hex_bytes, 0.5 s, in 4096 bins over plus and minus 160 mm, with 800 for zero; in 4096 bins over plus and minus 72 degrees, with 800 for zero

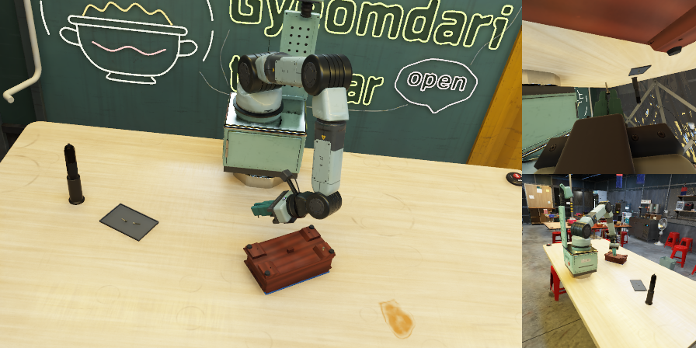R 86 1030 1166, -72 54 43, -51 0 -86, 6. Camera 1917, 6 61 79, 100 -9 0

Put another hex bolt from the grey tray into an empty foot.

A0D6DD31A55F6586D8FF7
